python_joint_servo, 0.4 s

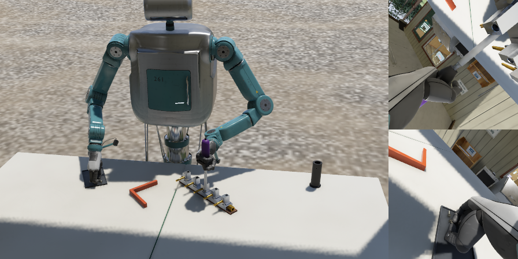R joints -8 31 -16 104 11 -47 25, 379 -283 757, 0 0 -100, 100 5 0, 0, tips 18 37 105, 19 56 106, 6 44 73. L joints 7 37 -47 105 -78 -49 23, 487 250 942, 81 59 -1, -59 80 -11, 0, tips 35 -64 103, 20 -37 68, 5 -37 67. Torso joints 379. Base. Camera 2022 438 1841, -89 -15 -43, -16 99 -2
right.servo_j([-0.144, 0.548, -0.284, 1.812, 0.186, -0.819, 0.436])
right.gripper.move(0.000)
right.move_thumb(0.018, 0.037, 0.105)
right.move_index(0.019, 0.056, 0.106)
right.move_middle(0.006, 0.044, 0.073)
left.servo_j([0.116, 0.654, -0.826, 1.837, -1.367, -0.855, 0.410])
left.gripper.move(0.000)
left.move_thumb(0.035, -0.064, 0.103)
left.move_index(0.020, -0.037, 0.068)
left.move_middle(0.005, -0.037, 0.067)
torso.move(0.379)
base.move(0.000, 0.000, 0.000)

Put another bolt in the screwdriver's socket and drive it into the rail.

right.servo_j([-0.145, 0.548, -0.285, 1.807, 0.186, -0.819, 0.436])
right.move_thumb(0.018, 0.042, 0.103)
right.move_index(0.019, 0.052, 0.105)
right.move_middle(0.006, 0.044, 0.069)
left.servo_j([0.115, 0.655, -0.824, 1.843, -1.357, -0.854, 0.404])
left.move_thumb(0.034, -0.066, 0.102)
left.move_index(0.021, -0.045, 0.058)
left.move_middle(0.006, -0.047, 0.057)
